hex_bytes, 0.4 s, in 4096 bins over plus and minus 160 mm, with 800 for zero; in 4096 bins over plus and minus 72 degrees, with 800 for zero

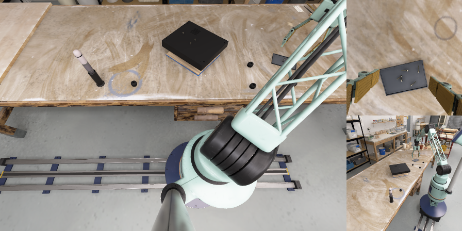R 740 574 708, -6 100 -6, 71 0 -70, 130. Base. Head -26 65. Camera 653, 0 91 42, 100 0 0

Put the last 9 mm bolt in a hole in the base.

69280D88C7E78616237CF800800800800800
